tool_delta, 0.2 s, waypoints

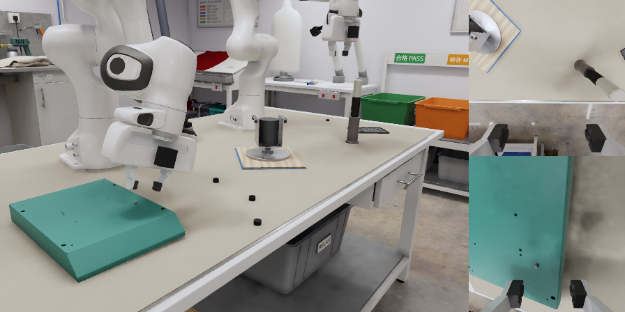R -171 268 721, -23 95 -23, 65 32 68, 48. L 342 20 1309, 0 100 0, 64 0 77, 80. Camera 345, 0 28 96, 100 -2 0

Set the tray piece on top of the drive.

R499501502500500500500 L500500500
